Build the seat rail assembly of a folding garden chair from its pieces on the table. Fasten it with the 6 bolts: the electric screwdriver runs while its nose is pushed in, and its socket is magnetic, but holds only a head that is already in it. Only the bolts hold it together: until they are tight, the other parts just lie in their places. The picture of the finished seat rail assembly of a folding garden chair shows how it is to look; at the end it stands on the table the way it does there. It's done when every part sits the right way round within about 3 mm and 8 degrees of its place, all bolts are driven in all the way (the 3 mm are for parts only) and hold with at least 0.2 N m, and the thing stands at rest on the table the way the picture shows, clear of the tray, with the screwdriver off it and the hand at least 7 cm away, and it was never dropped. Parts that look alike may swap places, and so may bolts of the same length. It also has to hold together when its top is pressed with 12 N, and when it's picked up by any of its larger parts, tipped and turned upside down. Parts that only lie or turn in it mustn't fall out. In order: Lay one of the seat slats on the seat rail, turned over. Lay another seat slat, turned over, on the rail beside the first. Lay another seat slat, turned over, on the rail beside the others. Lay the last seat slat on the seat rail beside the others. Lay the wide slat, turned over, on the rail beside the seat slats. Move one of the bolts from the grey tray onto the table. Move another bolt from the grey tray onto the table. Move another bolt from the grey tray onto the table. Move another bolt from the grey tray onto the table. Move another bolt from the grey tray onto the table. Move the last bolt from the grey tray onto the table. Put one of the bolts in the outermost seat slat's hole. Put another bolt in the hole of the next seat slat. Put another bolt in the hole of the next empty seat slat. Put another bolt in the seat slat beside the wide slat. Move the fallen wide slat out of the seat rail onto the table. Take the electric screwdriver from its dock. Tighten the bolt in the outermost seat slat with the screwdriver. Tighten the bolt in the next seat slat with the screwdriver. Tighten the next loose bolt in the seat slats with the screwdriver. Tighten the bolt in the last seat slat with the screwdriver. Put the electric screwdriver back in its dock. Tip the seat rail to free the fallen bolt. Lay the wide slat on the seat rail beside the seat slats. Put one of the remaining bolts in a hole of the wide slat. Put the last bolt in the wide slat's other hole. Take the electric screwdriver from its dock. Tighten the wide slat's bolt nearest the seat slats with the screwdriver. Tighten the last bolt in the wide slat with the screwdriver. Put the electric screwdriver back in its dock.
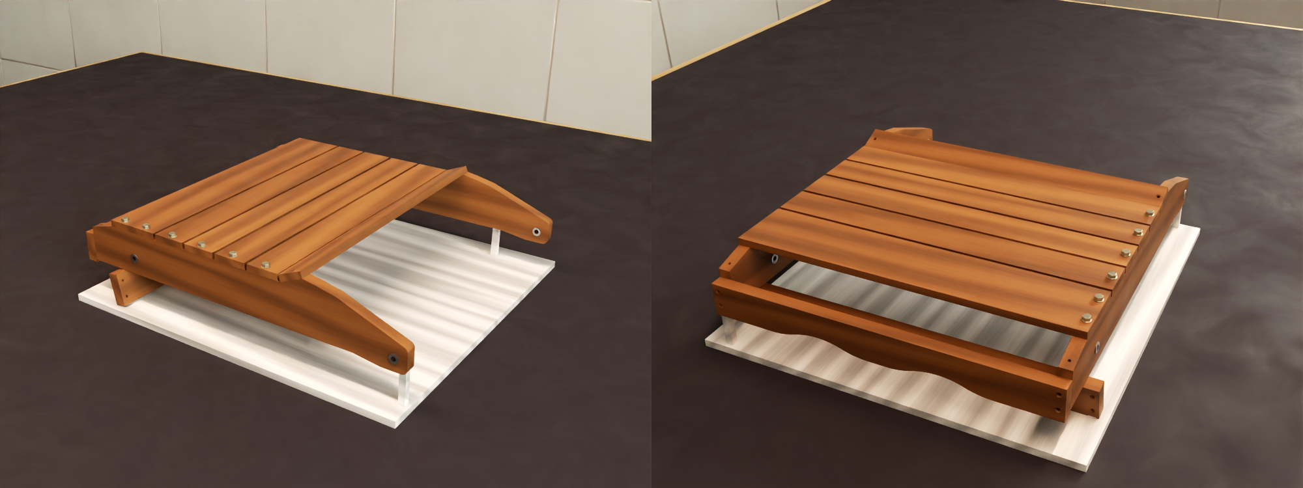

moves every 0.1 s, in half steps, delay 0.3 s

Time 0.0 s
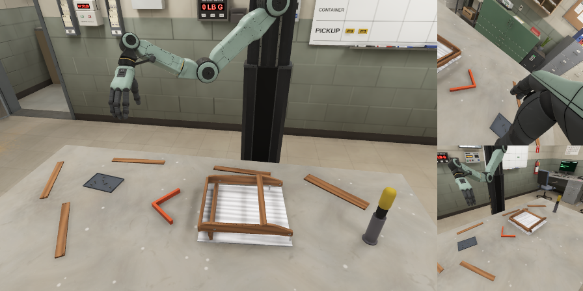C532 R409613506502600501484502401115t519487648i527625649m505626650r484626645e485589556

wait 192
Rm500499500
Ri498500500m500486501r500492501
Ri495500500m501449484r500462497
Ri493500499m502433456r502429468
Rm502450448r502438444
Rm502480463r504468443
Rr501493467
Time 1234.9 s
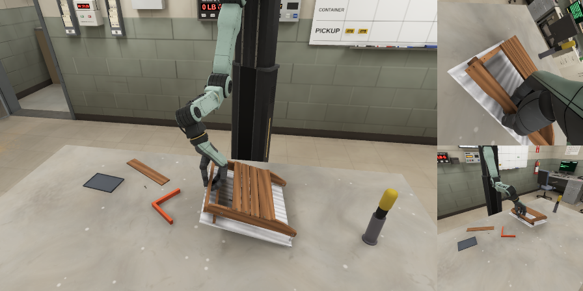C532 R490661441475593473597524493001t520547648i526565649m506568650r484569645e501602537

hold
hold
hold
hold
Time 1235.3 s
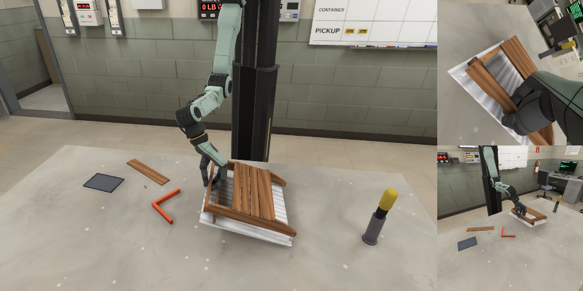C532 R490661441475593473597524493001t520547648i526565649m506568650r484569645e501602537

hold
hold
Rt503531486
hold
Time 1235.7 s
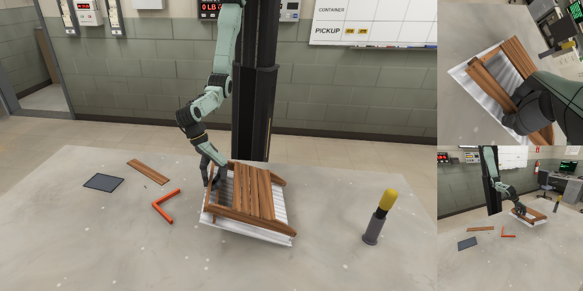C532 R490661441475593473597524493001t520547648i526565649m506568650r484569645e501602537

hold
hold
hold
hold
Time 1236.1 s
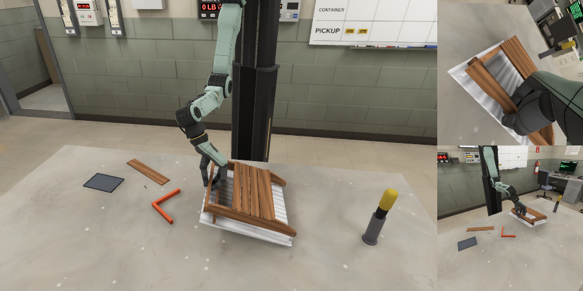C532 R490661441475593473597524493001t520547648i526565649m506568650r484569645e501602537

hold
hold
hold
hold
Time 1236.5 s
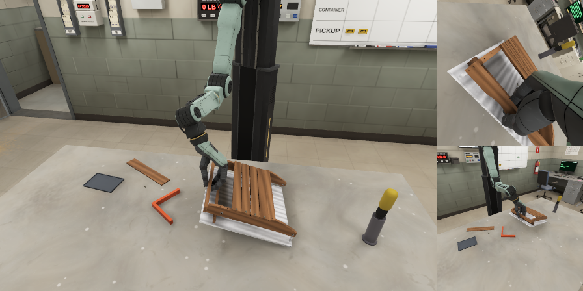C532 R490661441475593473597524493001t520547648i526565649m506568650r484569645e501602537

Ri500485494
hold
Rm500489495
hold
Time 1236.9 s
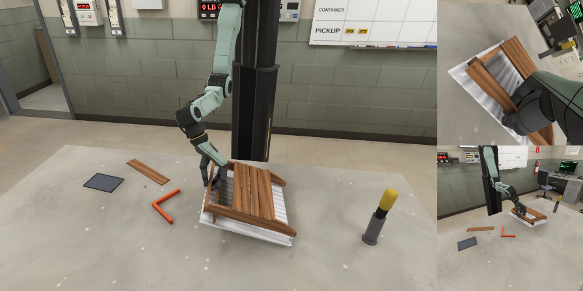C532 R490661441475593473597524493001t520547648i526565649m506568650r484569645e501602537

hold
hold
hold
hold
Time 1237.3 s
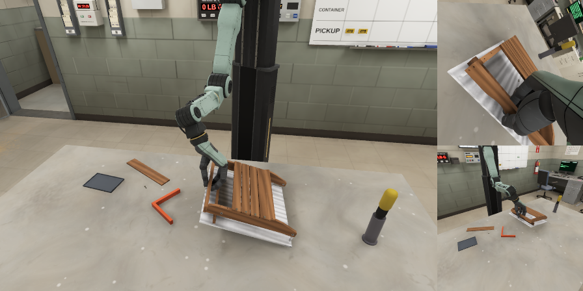C532 R490661441475593473597524493001t520547648i526565649m505568650r484569645e501602537

hold
hold
hold
hold
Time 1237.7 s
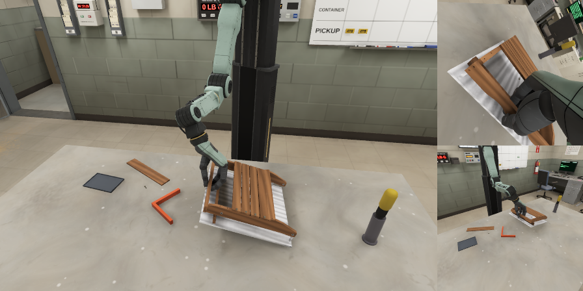C532 R490661441475593473597524493001t520547648i526565649m505568650r484569645e501602537

hold
hold
hold
R502496501
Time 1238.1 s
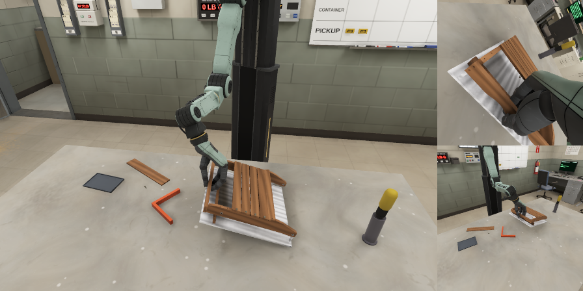C532 R490661441475593473597524493001t520547648i526565649m505568650r484569645e501602537

R503494500499502502500
R503492500500502503500
R504490501500500503500
R506488499500500503500
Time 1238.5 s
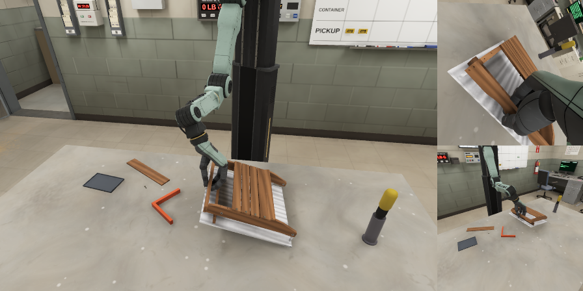C532 R490660441475593473597524493001t520547648i526565649m505568650r484569645e501602537

R506488499500502503500
R506488499499502504500
R507488501499502504500
R507488501500502503500
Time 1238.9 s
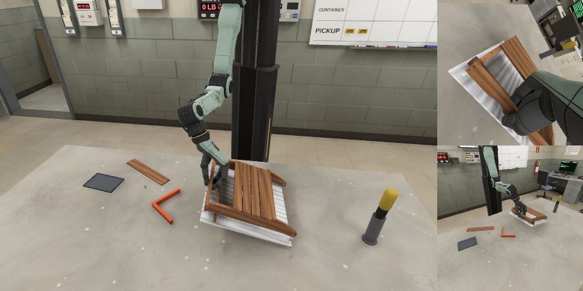C532 R490659441473592473596526494001t520547648i526565649m505568650r484569645e502602537

R506488499500502503500
R506488499499502504500
R506486499501502506500
R507486501
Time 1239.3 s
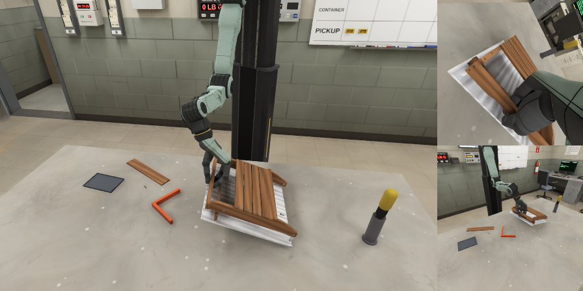C532 R492657441470591473595529493001t520547648i526565649m505568650r484569645e503602538

R506488499500500503500
R506490499500500503500
R507488501499502504500
R507488501499502504500
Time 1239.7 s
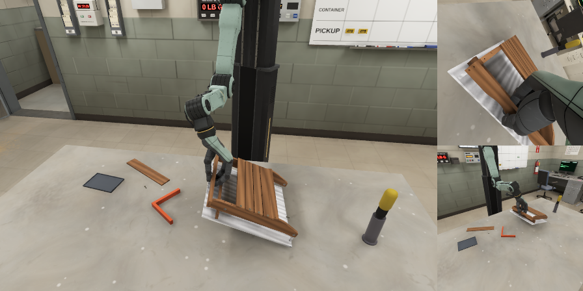C532 R493654441467590473594533493001t520547648i526565649m505568650r484569645e504602537

R507488501500502503500
R507488501500502503500r500495498
R506488499500502503500
R506488499500502503500
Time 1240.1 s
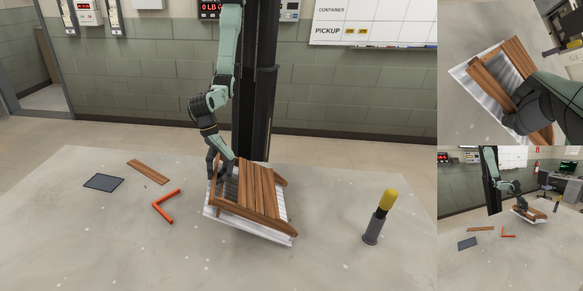C532 R494652441464589473593536494001t520547648i526565649m505568650r484569645e506603537

R507488501501502506500
R507488501
R507488501500500503500
R507488501499500504500
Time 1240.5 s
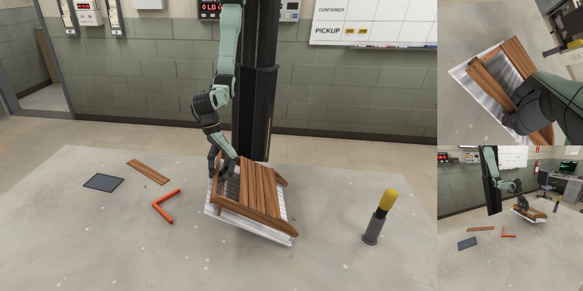C532 R495650441462589474592538494001t520547648i526565649m505569650r483570645e507602537

R507488501499502504500
R507490501500502503500
R508490499500502503500
R508488499499502504500
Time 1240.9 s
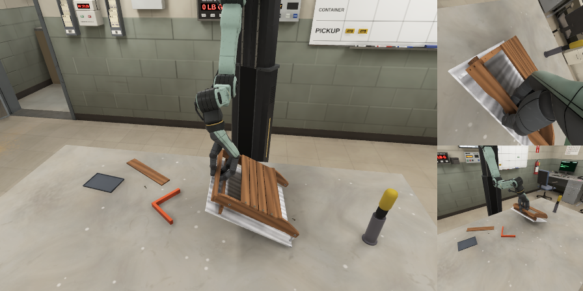C532 R497648441459587474591541494001t520547648i526565649m505569650r483569645e508602537

R508488499499502504500i500485494
R507490501500502503500
R507490501500500503500
R508490499499500504500i499486494
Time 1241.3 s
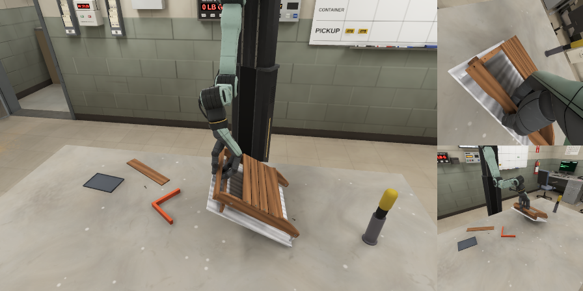C532 R498646440456586474590544494001t520547648i526565649m505568650r483569645e509602536

R508488499499502504500
R508488499500502503500
R508490499500502503500
R507492501500502503500
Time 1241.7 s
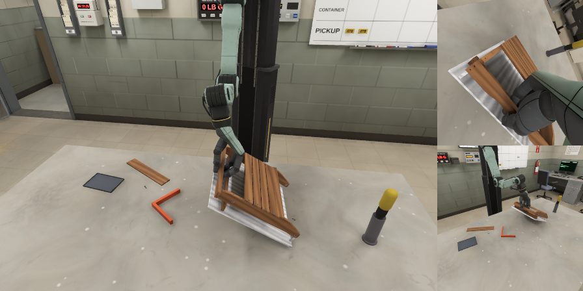C532 R499644440454585474588546494000t520547648i527565649m505568650r483569645e511602536

R506492499500502503500
hold
R503496500
hold
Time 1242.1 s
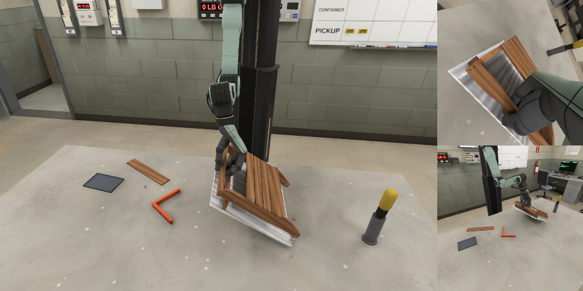C532 R501642440451583474587549494000t520547648i527565649m505568650r483569645e512602535

hold
hold
hold
hold
hold
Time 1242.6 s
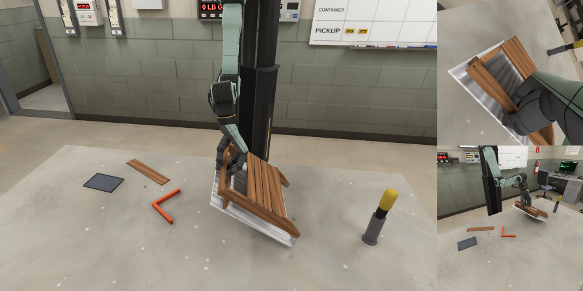C532 R502642440450583475586550494000t520547648i527565649m505568649r483569645e512602535

hold
hold
hold
hold
hold
hold
hold
hold
hold
hold
hold
hold
hold
hold
Rt503530487
hold
hold
hold
hold
hold
hold
hold
hold
hold
hold
hold
hold
hold
hold
hold
hold
hold
hold
hold
hold
hold
hold
hold
hold
hold
hold
hold
Rm501488494
hold
hold
R502498501
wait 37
Ri500486494
hold
hold
R499500502i499487495
R496504502500502497500
R490508503499502494500
R488510503499502494500
R485514503498502493500
R479516507497502490500
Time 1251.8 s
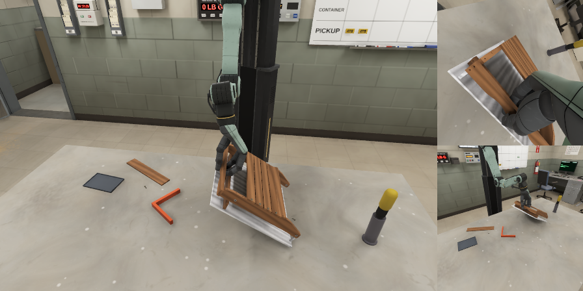C532 R501642440451583475587549494000t520547648i529564649m505568649r483569644e512602535

R475518508499504489500
R473520509499504489500i498487494
R471522510499504489500
R472522513499506489500
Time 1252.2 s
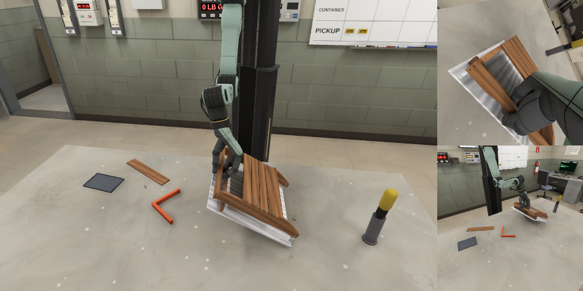C532 R498646441456586474590544493000t520547648i529564649m505568649r483569644e509603537

R470522515499506489500
R470522515497506490500
R472522516497506490500
R473524517499506489500
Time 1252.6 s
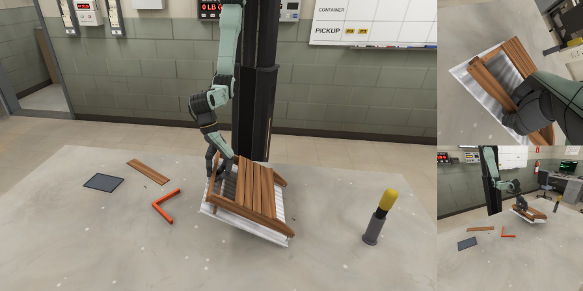C532 R493651443462589475593537491000t520548648i528564649m505568649r483569644e505603539

R472524516499506489500
R473524517499506489500
R475524516499506489500
R478526515497506490500
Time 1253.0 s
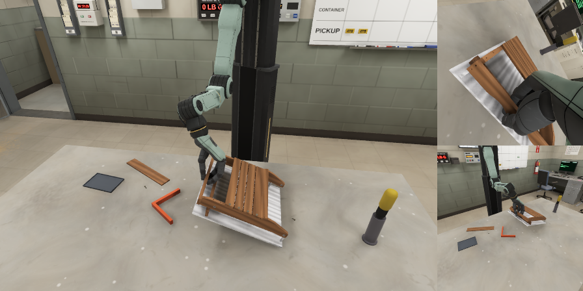C532 R487657446469592475595529488000t520548648i528564649m505568649r483569644e502605542

R478526515497506490500
R479526514499504489500
R481524511499504489500
R484526510499504489500t503529487
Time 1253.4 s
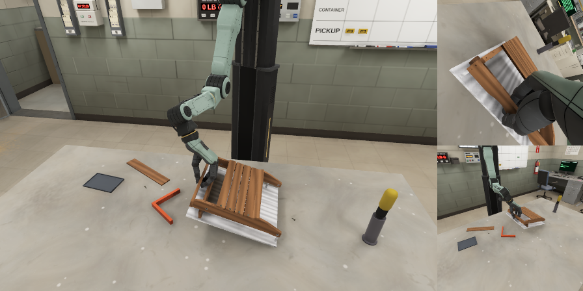C532 R481664450476594474597520483000t520548648i528564649m505568649r483569644e499605545

R487526510497504490500i499486494
R487524507497504490500
R491524505497502490500
R492522504497502490500
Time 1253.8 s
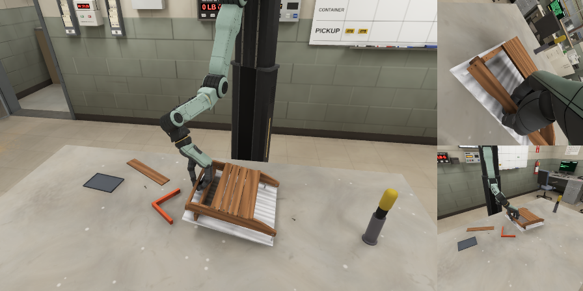C532 R478670452483595474597512481000t520548648i528564649m505568649r483569644e496605546

R493518502499502492500
R493516502499500492500
R496514502499500494500
R497510500499502494500
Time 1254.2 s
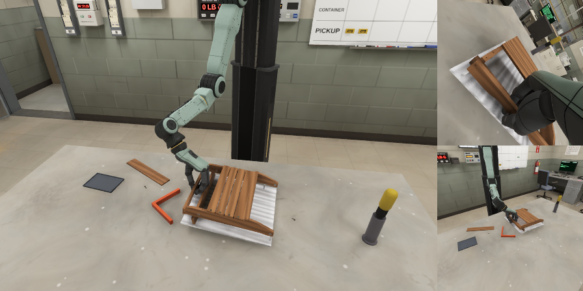C532 R476676453490595472598504480000t520548648i529564649m505568649r483569644e493604545

R497506500
R499506502500502497500
R499504502
R499502502500500497500
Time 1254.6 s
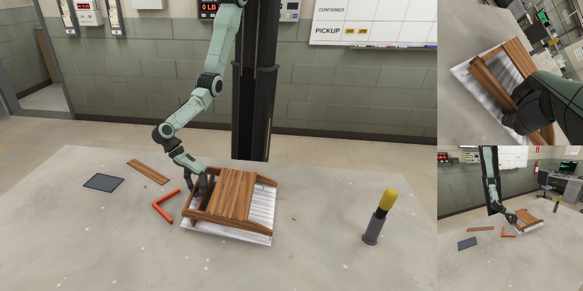C532 R475681453495596471598499480000t520548648i529564649m505568649r483569644e490602543

hold
hold
hold
hold
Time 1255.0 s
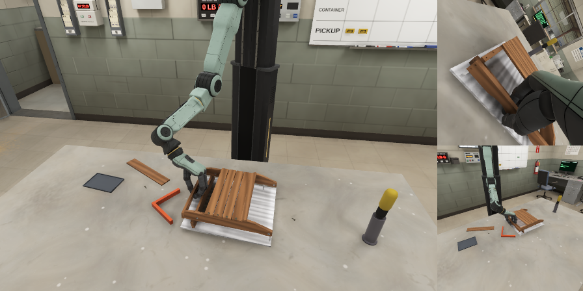C532 R474682453498595470598496480000t520548648i529564649m505568649r483569644e489601542

hold
hold
hold
Rr501495498
hold
Rt503529487
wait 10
Ri497486493
hold
Ri498486494r501496498
Rt504529487
hold
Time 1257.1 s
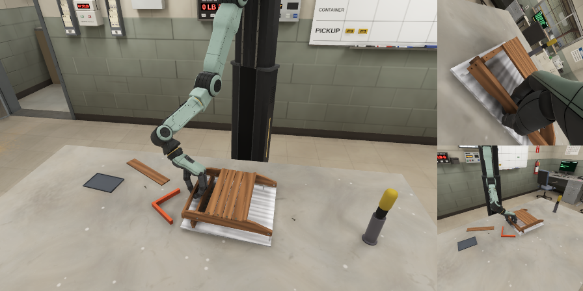C532 R474682453498595470598496480000t520548648i527563648m505568649r484568644e489601542

hold
hold
hold
hold
Rr500497499
hold
hold
hold
Rr500496499
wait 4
R500500500
hold
R500502500501502498500
R500502500500502497500
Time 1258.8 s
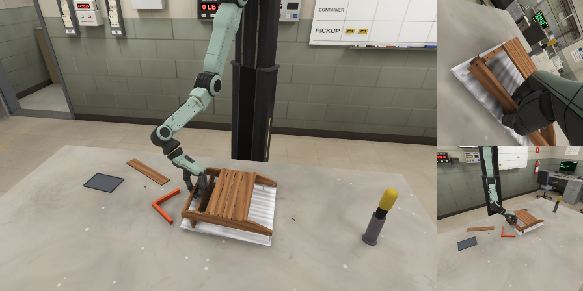C532 R474682453498595470598496480000t520548648i526563649m505568649r484569644e489601542

R500502500
R500502500r501496498
R500502500501502498500
hold
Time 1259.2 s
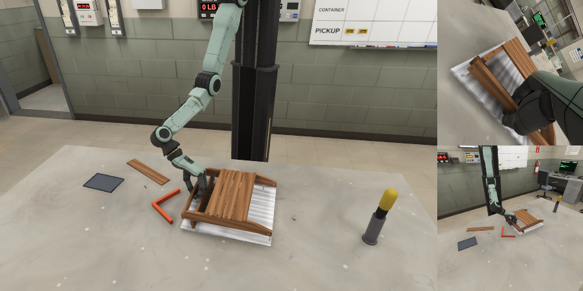C532 R474683453499595470598495480000t520548648i526563649m505568649r484568644e488601541

R500500500
R500502500500500500500
Rr500497499
R499500502501502498500
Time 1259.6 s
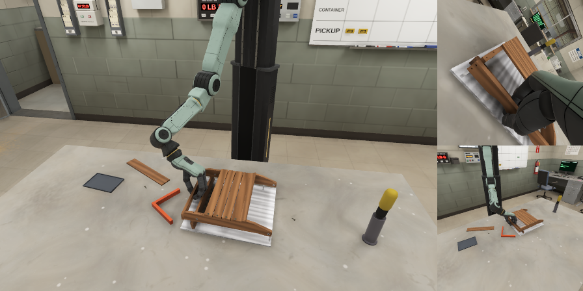C532 R474684453500595470598494480000t520548648i526563649m505568649r484569644e487600541

R500500500
hold
R500498500
hold
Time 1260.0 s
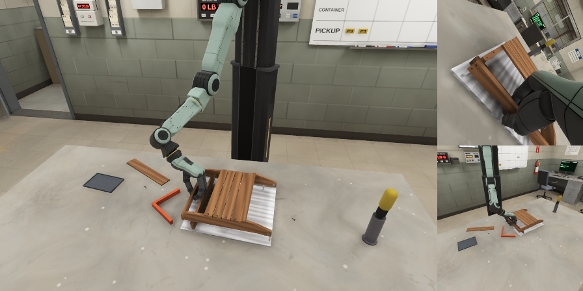C532 R474685454501595470598493480000t520548648i526563649m505568649r484569644e487600540

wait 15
Ri500487494
Rm501488494
hold
hold
hold
R500498500500500500500t503529487i500488495
hold
hold
hold
hold
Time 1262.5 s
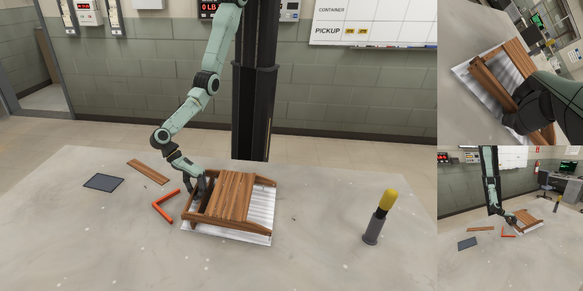C532 R474685453501595470598493480000t520548648i527563648m505567649r484569644e486599540

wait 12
R499498502500502500500
R499500502
hold
R500500500
hold
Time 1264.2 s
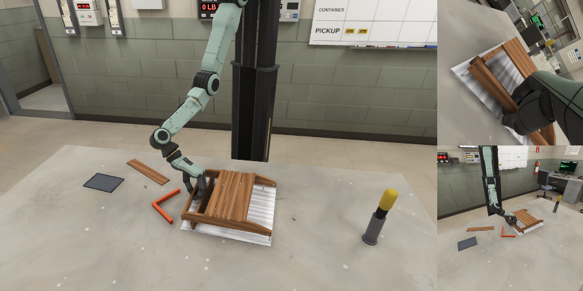C532 R474685453501595469598492480000t520548648i528563648m506568649r484569644e486599540

hold
hold
hold
hold
hold
Rt504529487
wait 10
Rt503528488
R498504499t501514495i499494498m500494498r500498499
Rt500499500i500500501m500499500r500501500
Ri500501500m500501500
Rr500501500
Rt500500499i500501499m500502500r500501500
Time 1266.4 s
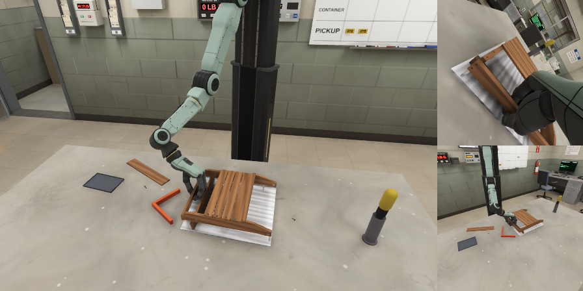C532 R474685454502595469598492480000t520548648i527564649m505568649r484569644e486599540

Rt500499500i500501500m500502500r500502500
Rt500494500i500506500m500507500r500505500
Rt500492500i500509500m500509500r500506501
Ri500507501m500509501
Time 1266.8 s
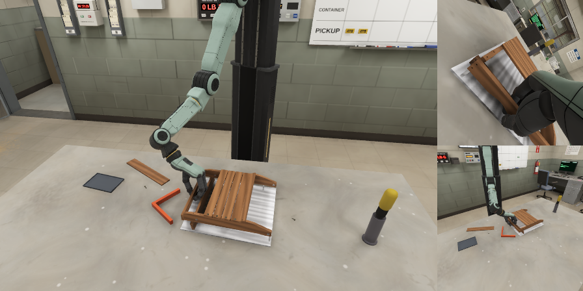C532 R474685454501595469598492480002t520546648i528566649m505569649r484571644e486599540

Rt499497500m500508502
Rm500508503r500499500
Ri499502501
Rm500508503r500498500
